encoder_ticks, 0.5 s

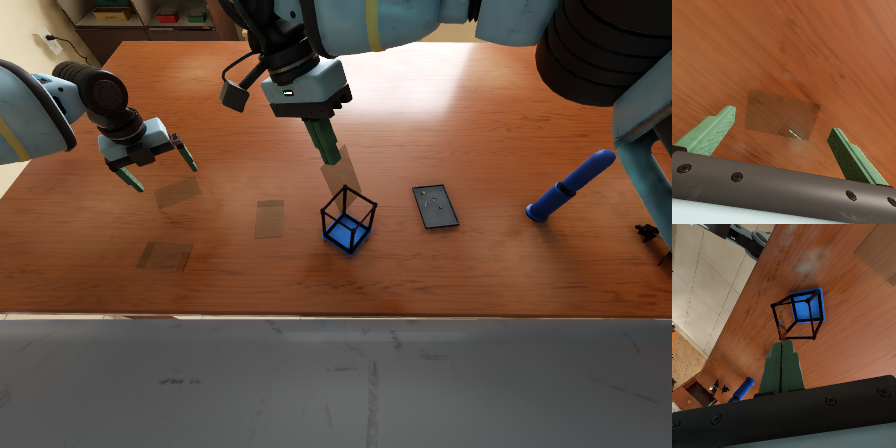R joints 134 -6 -108 65 -61 104 -76, 479 8 982, -25 -33 -91, 55 73 -42, 0. L joints 113 50 -102 75 92 -74 54, 583 386 812, 0 -1 -100, 48 -88 1, 110. Torso joints 395. Base. Head 0 60. Camera 185 0 1281, 50 0 -87, 0 -100 0
3577,1985,825,2793,1355,3234,1180,0,3339,2614,886,2898,3096,1204,2659,110,395,0,0,2048,2048,2731

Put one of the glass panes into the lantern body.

3576,1985,825,2794,1354,3232,1179,0,3336,2611,885,2887,3090,1204,2659,110,395,0,0,2048,2046,2729
